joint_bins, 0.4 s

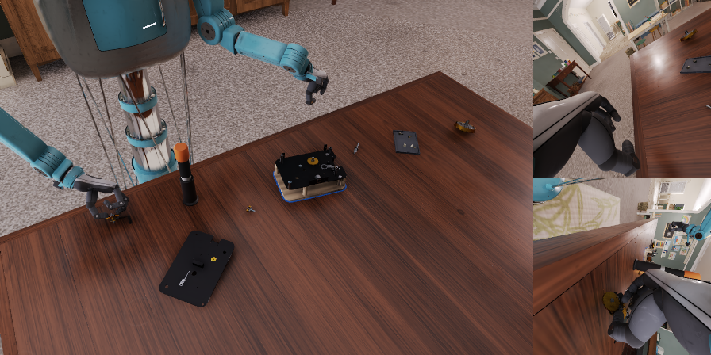R joints 31 42 -97 68 -105 -28 96, 394 -239 788, 79 -8 -61, 6 100 -5, 9, tips 18 30 106, 18 64 108, 7 43 74. L joints 11 3 25 81 -40 -83 91, 348 499 875, 10 6 -99, 38 -92 -2, 25, tips 16 -19 106, 16 -74 108, 6 -44 74. Torso joints 484. Base. Camera 1234 -282 1698, -58 38 -72, 54 84 0

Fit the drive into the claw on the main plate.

128 128 128 128 128 128 128 4 128 129 128 129 123 128 128 128 128 128 128 128 128 128 128 128 67 128 128 128 128 128 128 128 128 128 128 128 128 128
